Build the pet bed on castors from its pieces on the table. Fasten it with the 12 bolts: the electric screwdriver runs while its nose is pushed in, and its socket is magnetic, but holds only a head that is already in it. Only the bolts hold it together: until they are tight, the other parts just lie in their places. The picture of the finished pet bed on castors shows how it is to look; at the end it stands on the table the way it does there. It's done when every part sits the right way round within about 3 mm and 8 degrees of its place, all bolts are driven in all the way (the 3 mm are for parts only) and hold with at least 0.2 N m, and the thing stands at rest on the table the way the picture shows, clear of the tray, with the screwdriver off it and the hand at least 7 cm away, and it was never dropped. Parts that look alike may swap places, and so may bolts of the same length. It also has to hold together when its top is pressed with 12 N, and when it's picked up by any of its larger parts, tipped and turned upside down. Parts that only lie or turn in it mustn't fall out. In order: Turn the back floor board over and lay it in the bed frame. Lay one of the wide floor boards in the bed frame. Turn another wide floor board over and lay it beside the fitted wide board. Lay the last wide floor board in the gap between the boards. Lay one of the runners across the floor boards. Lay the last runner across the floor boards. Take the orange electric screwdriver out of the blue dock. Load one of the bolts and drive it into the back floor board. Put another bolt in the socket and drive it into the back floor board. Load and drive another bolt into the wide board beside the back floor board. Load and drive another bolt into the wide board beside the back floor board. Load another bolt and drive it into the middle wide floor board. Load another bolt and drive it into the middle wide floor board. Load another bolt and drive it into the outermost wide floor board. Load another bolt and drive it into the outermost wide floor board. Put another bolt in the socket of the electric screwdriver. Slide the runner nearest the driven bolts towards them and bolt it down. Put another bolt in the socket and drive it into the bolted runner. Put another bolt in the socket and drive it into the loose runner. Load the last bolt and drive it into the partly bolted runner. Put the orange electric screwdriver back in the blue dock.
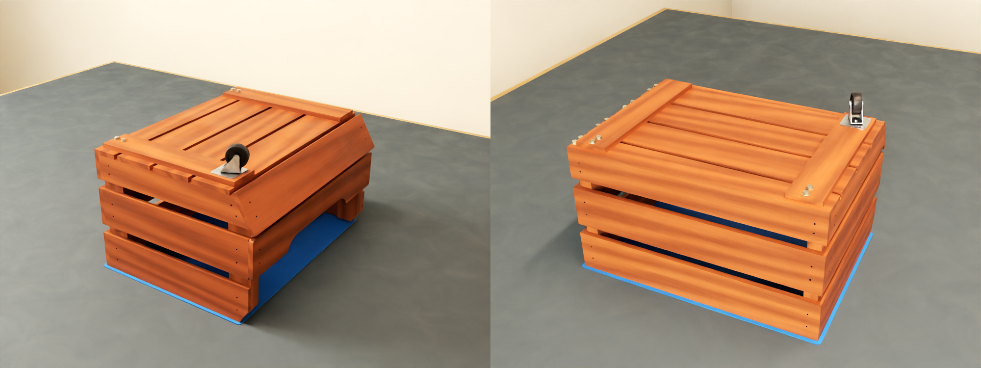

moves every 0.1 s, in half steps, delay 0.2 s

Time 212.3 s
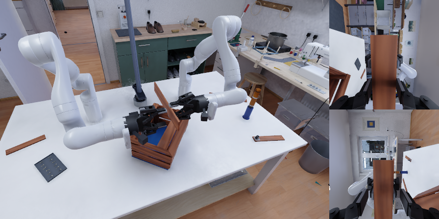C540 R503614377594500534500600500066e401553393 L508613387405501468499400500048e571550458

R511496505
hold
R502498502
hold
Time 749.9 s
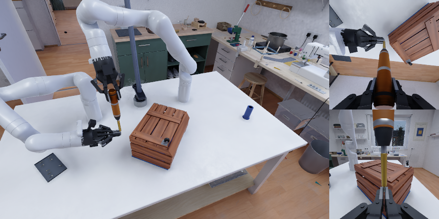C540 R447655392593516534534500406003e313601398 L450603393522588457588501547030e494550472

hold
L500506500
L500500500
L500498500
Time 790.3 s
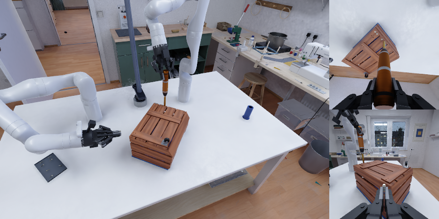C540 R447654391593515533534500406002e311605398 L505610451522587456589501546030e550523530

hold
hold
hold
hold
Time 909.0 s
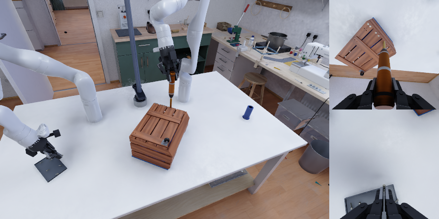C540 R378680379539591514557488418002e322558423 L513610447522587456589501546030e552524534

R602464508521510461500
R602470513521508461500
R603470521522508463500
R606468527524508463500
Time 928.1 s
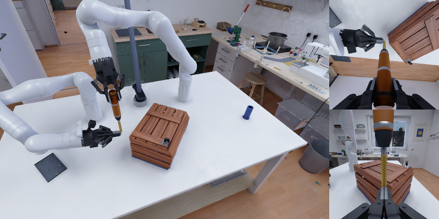C540 R447655392593515534534500406000e310607398 L450603392523588458588499547030e494551470

hold
hold
hold
hold
R500500500500500500514
R500500500500500500506
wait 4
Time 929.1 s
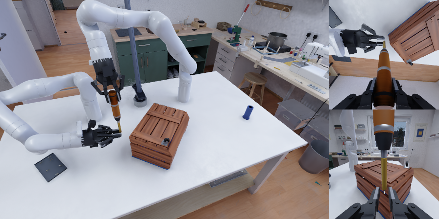C540 R447654392593515534534500406013e310607398 L450604392522588457589500547030e495551470

hold
R500500500
hold
hold
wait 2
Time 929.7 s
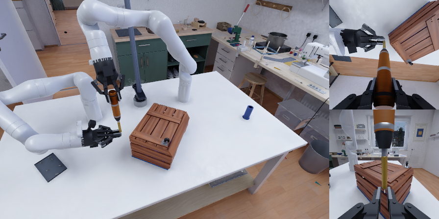C540 R447655392593515534534500406012e310607398 L450603391522588457588500547030e495550470

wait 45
R498500498
R494498497e500494502
R481498492498500500500
R465500490497500504500 L500496502
R442508489490500513500 L507494507
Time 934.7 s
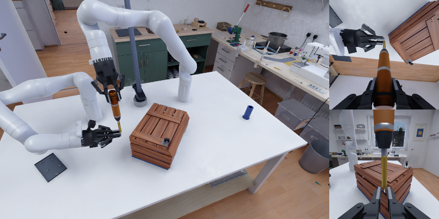C540 R446654391593515534534500406012e310606399 L450603391522588457588500547030e495550470

R422518488481498523497 L518490518
R411528481475496529500 L536490530
R410532475472494534500 L554494542
R410534471470492538500 L567498552
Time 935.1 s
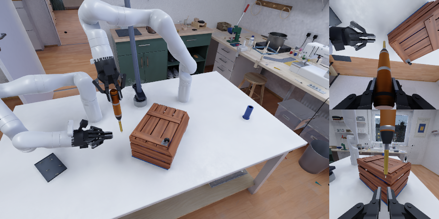C540 R432657389590530532535494406009e307592409 L453602394522587457588501547030e500545474

R406538469471490540500 L576496561
R403542468471488542500 L583494566
R404540476473488540500e537424526 L585494568
R407534481474488537500 L581496569
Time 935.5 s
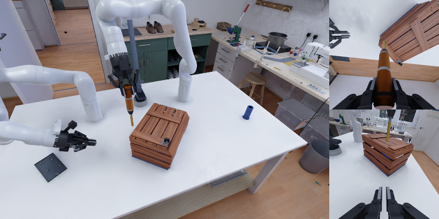C540 R412665383576558527543485411008e312575416 L468602405522587456589501547030e517533486

R410532489476488537500 L581496569
R408532493478488537500 L579496571
R405536500478488537500 L579494571
R400538504479486539500 L580494573
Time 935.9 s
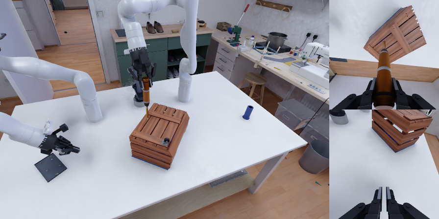C540 R392672379556581520554483418008e319562422 L486602420522587457589501546030e533525503

R398538509477484543500 L583494570
R397538511477482545500 L587496566
R399536513479482545500 L582500560
R411534511481484541500 L571506554
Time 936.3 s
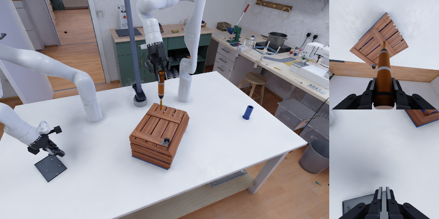C540 R371680380528595510567488427008e326552428 L503601435522587457589501546030e546523524

R436534508486488532500 L547510538
R464530504493492521500 L529514523
R486520500 L511510509
R498510498 L502506502
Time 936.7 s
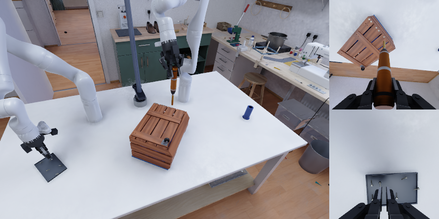C540 R354688382503600501576498435008e334546427 L517603445522588457589501546030e552524537

hold
hold
hold
R500500500
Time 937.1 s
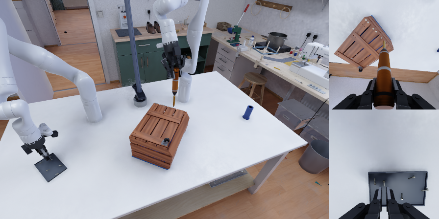C540 R353690382500600500577500436008e335547425 L518605445522588457588500547030e552524537

hold
L500498500
hold
hold
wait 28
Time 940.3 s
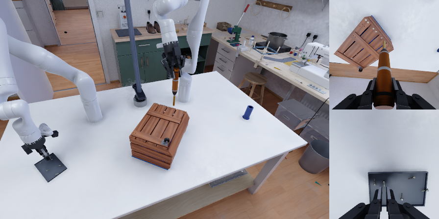C540 R353690382500600500577500436008e335547425 L517604445522588457588500547030e552524537

hold
hold
hold
hold
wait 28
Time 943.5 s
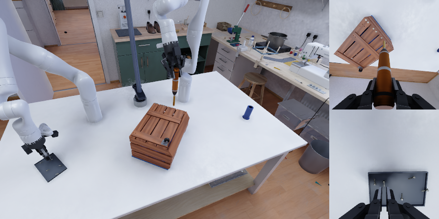C540 R353690382500600500577500436008e335547425 L517604445522588457588500547030e552524537

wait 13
R500504500498502500500 L500500498
R498512498 L498502498
R498516498500504500500 L498504498
R498520498500504500500 L498504498
R498516496 L498506498
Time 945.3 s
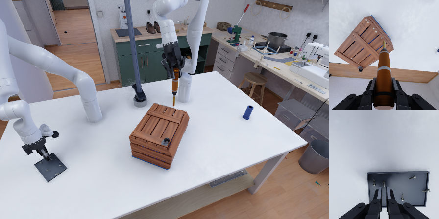C540 R353692382500600500576500435008e335547425 L517605445522588457588500547030e551524537

R500512498500502500500 L498506500
R500504500 L500504502
R502504504 L500502500
R500504504 L500500500
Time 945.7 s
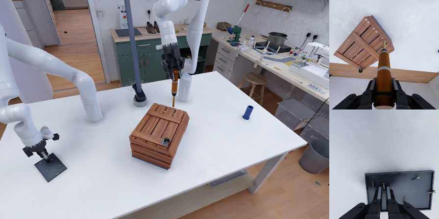C540 R353695382500600500574499433008e335549422 L517607445522588457588500547030e551524536

R502506502
hold
hold
hold
